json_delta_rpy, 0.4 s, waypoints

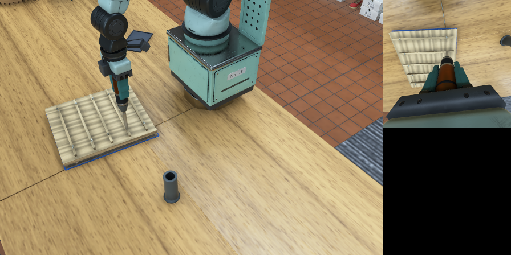R 350 17 198, 3 2 -100, -1 100 2, 35. Camera 645 818 912, -39 -57 -73, -82 57 -1

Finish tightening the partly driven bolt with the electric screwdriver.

{"arm": {"position": {"x": 0.0, "y": 0.0, "z": -3.0}, "rotation": {"roll": -0.1, "pitch": 0.0, "yaw": -0.1}, "grip": 0.00}}
